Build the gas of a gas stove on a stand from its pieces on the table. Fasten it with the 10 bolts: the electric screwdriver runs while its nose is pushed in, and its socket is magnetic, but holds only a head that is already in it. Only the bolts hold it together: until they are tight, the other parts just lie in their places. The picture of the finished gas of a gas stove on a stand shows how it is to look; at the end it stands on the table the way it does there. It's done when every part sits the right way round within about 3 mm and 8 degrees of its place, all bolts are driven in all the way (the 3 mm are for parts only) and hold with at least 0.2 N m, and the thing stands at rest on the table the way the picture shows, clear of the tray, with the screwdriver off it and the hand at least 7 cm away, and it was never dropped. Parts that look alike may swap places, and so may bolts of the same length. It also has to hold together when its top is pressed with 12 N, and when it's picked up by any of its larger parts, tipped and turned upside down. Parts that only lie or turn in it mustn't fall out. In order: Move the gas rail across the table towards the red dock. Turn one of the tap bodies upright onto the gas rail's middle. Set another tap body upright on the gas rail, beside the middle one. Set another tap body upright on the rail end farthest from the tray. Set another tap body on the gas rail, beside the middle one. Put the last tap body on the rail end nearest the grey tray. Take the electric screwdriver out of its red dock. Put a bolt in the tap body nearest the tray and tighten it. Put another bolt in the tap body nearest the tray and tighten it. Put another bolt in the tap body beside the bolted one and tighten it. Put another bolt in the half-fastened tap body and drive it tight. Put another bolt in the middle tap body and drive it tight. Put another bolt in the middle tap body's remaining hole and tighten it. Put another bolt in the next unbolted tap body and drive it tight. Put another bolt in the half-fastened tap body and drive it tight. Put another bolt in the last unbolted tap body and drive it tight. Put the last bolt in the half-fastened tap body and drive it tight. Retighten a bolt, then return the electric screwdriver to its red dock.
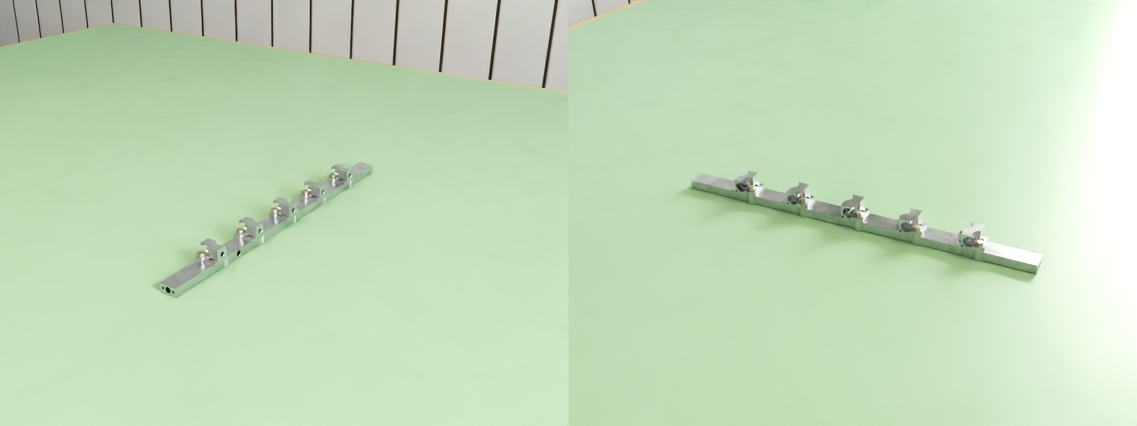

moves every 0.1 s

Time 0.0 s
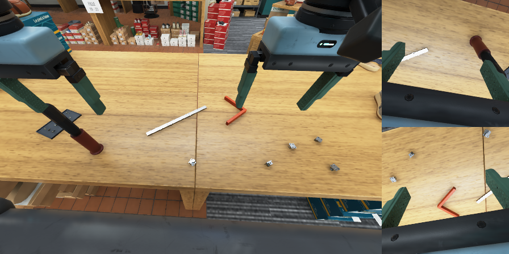C553 R539544296500600500400500505110e607524282 L442546295500600500400500505110e381485248

hold
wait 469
B500498500
B500494500
B501490500
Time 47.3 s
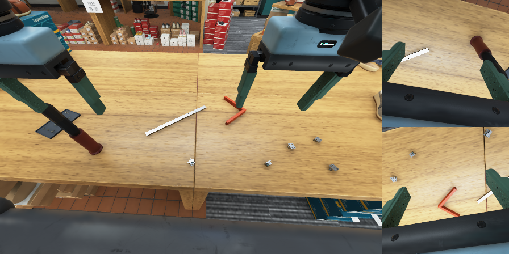C553 R540544296500600500400500505110e607524281 L442546295500600500400500505110e381485248

B501485500
B501481500
B501478500
B501475500
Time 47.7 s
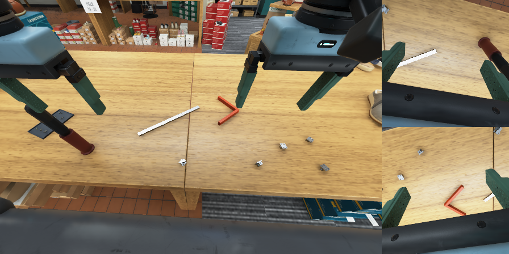C553 R539544296500600500400500505110e606524282 L442546295500600500400500505110e380485248

B502471500
B502468500
B502466500
B502465500
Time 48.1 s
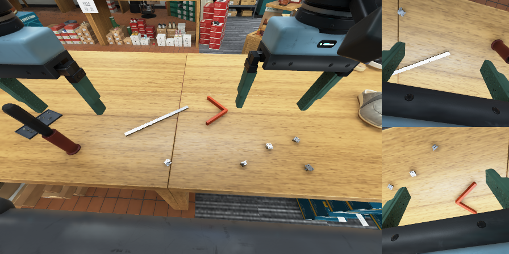C553 R539544296500600500400500505110e607524281 L442546295500600500400500505110e381485248

B502464500
B502463500
B502462500
B502462500
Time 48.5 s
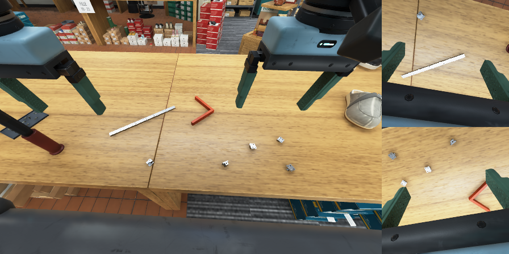C553 R539544296500600500400500505110e607524282 L442546295500600500400500505110e381485248

B502464500
B502466500
B502468500
B502470500
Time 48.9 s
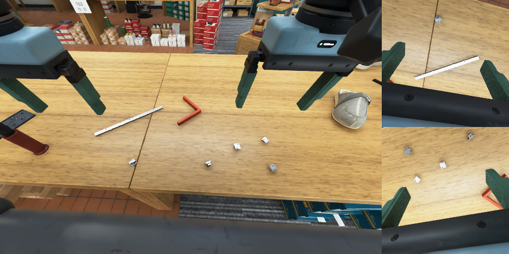C553 R539544296500600500400500505110e605524282 L442546295500600500400500505110e379485248

B502472500
B501475500
B501479500
B501483500
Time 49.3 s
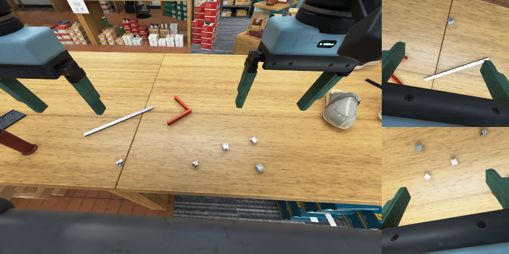C553 R539544296499600500400499505110e606524282 L442546295500600500400500505110e381485248

B501487500
B501491500
hold
hold
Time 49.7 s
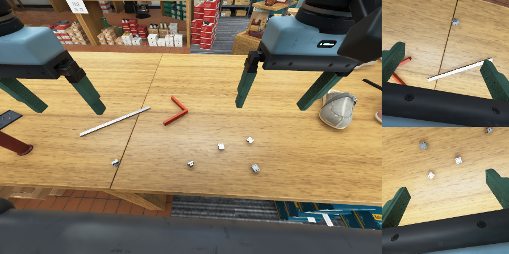C553 R539544296499600500400499505110e606524282 L442546295500600500400500505110e381484248

hold
hold
hold
hold
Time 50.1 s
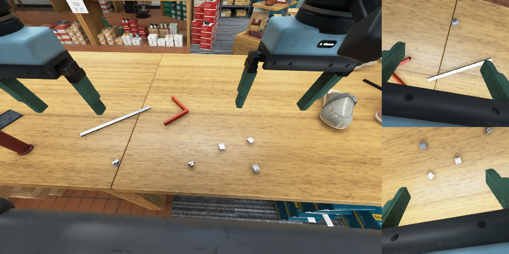C553 R539544296500600500400500505110e607524282 L442546295500600500400500505110e381485248

hold
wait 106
L500500501
L499500503501500500500
L497500506503500499500
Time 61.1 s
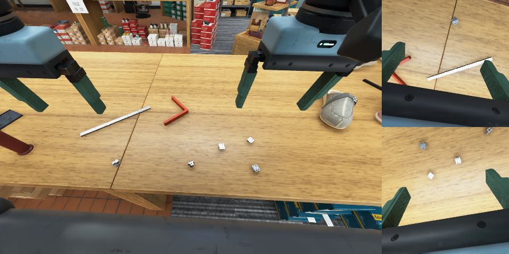C553 R539544296500600500400500505110e607524282 L441546296500600501400500505110e381485248

L494500509504500498500
L492500512506499498500e496501494
L490500516507499498500
L488500519509500498500e494503491
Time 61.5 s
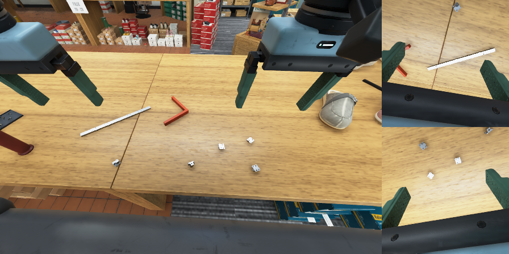C553 R539544296500600500400500505110e607524282 L438546302503599510400503504110e378486246

L485500522510500498500
L482498524512500498500e491505489
L479498526513500499500e491505487
L477498527514500499500e490507487
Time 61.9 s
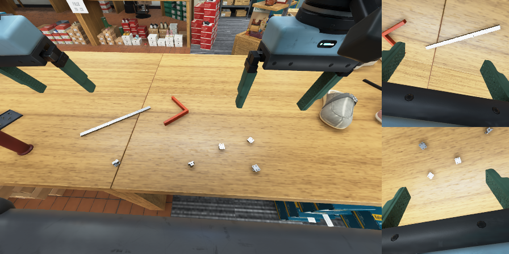C553 R539544296500600500400500505110e607524282 L429545313506596528400504505110e375488241

L474497528515501499500e488510486
L471495530517502500500e487511486
L468496530518502501500e487513486
L467496529518503502500e487515485
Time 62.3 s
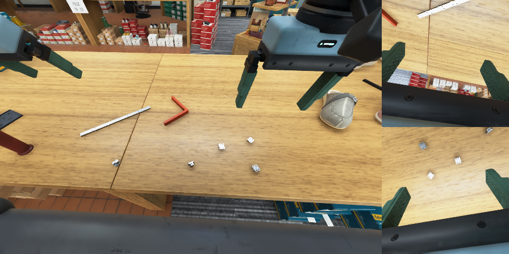C553 R539544296500600500400500505110e607524282 L416544326507586551400503509110e369493235

L466496528518504503500e486517486
L465495527519504504500e486518486
L466497525519505505500e487520486
L468499522519507506500e487522487
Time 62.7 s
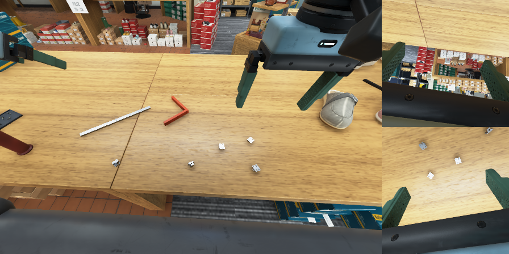C553 R539544296500600500400500505110e607524281 L401542337507569572402493517110e363501229

L470500520519508508500e487524488
L474502519519509509500e488525490
L479505516519510510500
L485506514519511511500e490529494
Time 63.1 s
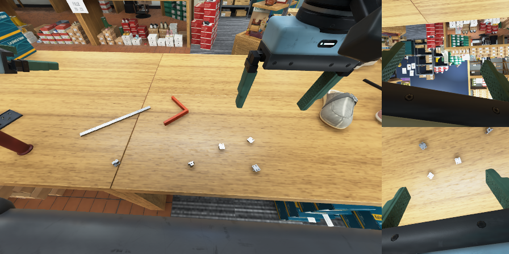C553 R539544296500600500400500505110e607524282 L391544345511547588407473526110e358513225

L492508513519513513500
L499508512520514514500
L507507510520516515500
L515505509521517516500
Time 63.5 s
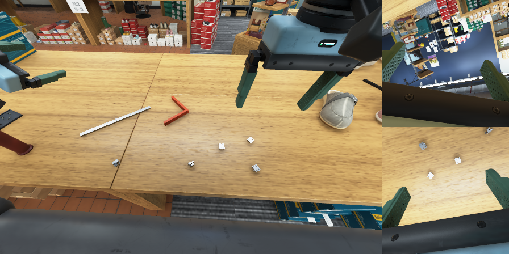C553 R539544296500600500400500505110e607524282 L391547350523526594421448533110e355525225

L521502508522518516500
L527500506522519517500
L532500504522519518500
L537501502522520518500e503528518
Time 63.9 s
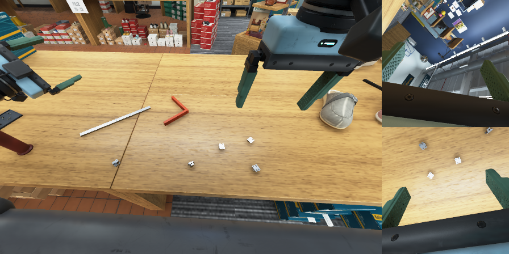C553 R539544296500600500400500505110e607524282 L404548352549502587452417529110e354539230

Re500500500 L540503499522521519500
L543505497521521520500e506519523
L545512494519522521500
L547512492520523522500e508511528
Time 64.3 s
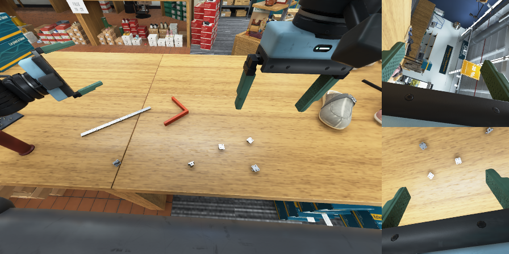C553 R540545296500600500400500505110e607526282 L424552351575497566488401510110e357549240

Re501498499 L546519490519523523500
L542523488517523524500
L538527487515523524500e511502527
L533531487514523525500
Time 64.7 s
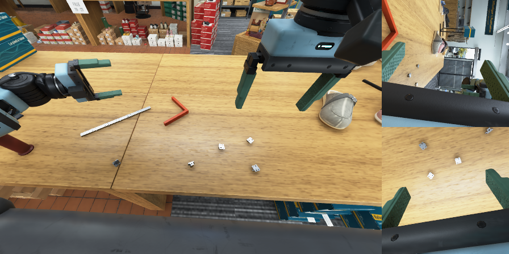C553 R539544296500600500400500505110e607524282 L442562345592515537522404483110e361551252

L526531489513523525500e513496527
L520532490512522526500
L513532491511521526500
L506532494510520527500e513489524
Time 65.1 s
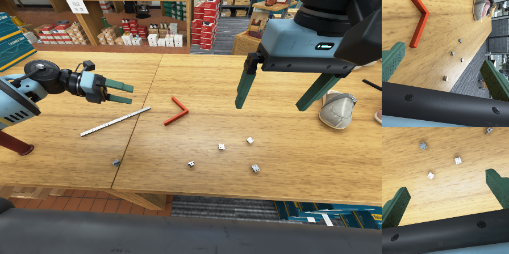C553 R539545296500600500400500505110e607525282 L449575341590542514544420458110e367550263

L499529497509519527500
L493525499508517526500
L488521502507515525500e514484518
L483517504506514525500
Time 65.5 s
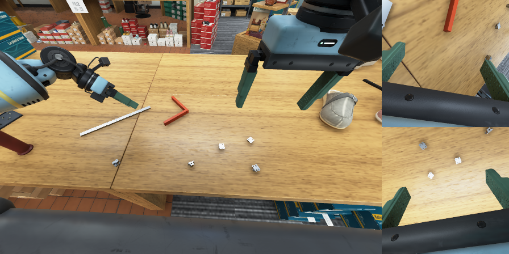C553 R539544296500600500400500505110e607525282 L445587341565576499557451434110e373544272

L481512506505513525500
L479510507504511524500e512485513
L477504508504509522500
L477501508504508520500
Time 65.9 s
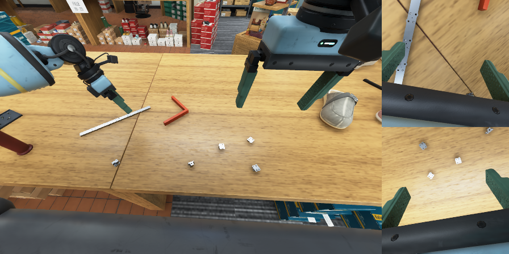C553 R539544296500600500400500505110e607524282 L436590344534594497558476422110e379537278

L478498508503506518500
L480496508502505516500e509485507
L482495507502504515500
L484494506502503513500
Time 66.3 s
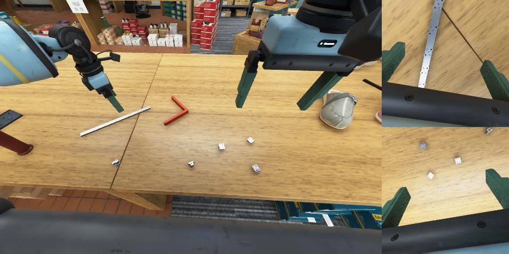C553 R539544296500600500400500505110e607524282 L427588347511599498556493417110e382531281

L487494505502503510500
L490495504501502508500
L493497503500501506500
L496498502
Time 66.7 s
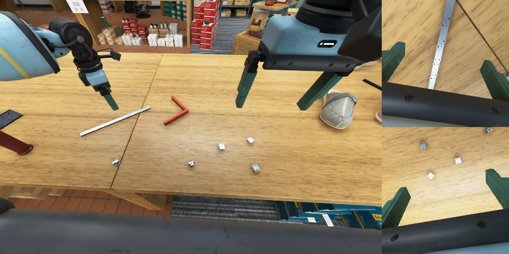C553 R539544296500600500400500505110e607524282 L423586349500600499554499416110e384529282

L498499501501500501500
hold
hold
hold
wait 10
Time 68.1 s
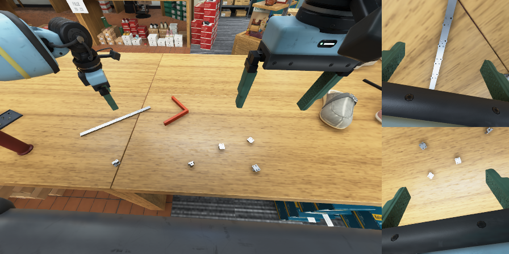C553 R539544296500600500400500505110e607524282 L423586349500600500554500416110e384529282

R500502500500500500495 L500501500500500500487
R499508502500499500500e503497497 L500507500
R497517505500499500488e506494495 L501516500500500500462e501505501
R495528508500498500500e507494494 L501527500
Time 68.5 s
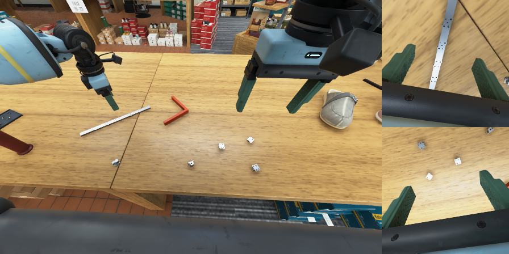C553 R538549298500600500400500504095e608524281 L423591349500600501554500416076e384531283

R494537510500497500488e506496495 L501533501500500500460e502511503
R495543512500497500500 L500538499499501501470
R493543513501497501488e499517505 L501528501500501500482
R492547512500497500500 L500524499500500500500
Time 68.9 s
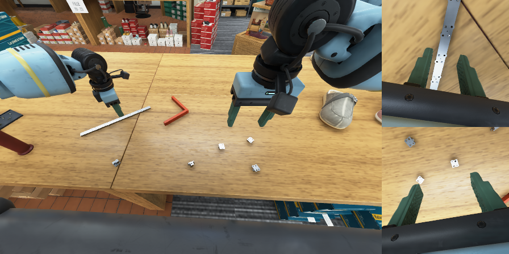C553 R536569303500600500400500499070e609527281 L423606349499600499553500415036e385536284

R492546512500496500488 L499514500
R493547510500496500500 L499508499
R493545510501497501488
R492545511501497501500e493520505
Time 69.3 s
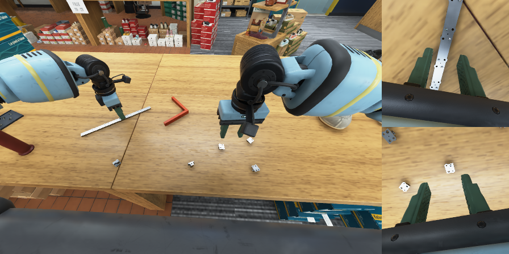C553 R533587307500600500400500495046e606538284 L423609349499600500554500416036e385538284

R492543511500497500490
R494540509500497500500
R497535505501497500500
R500526502
